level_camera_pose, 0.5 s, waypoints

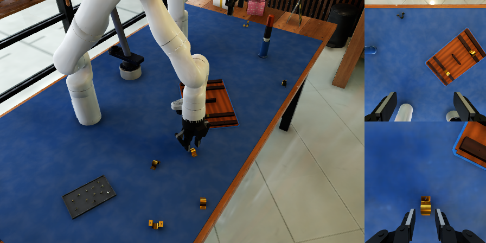R 36 806 719, 0 100 0, 85 0 53, 33. L 208 503 1151, 0 100 0, -55 0 -83, 85. Camera 1617, 0 70 72, 100 0 0
R509701430500600500585500553033 L552626538500600500445500417085

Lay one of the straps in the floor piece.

R509706430500600500585500553033
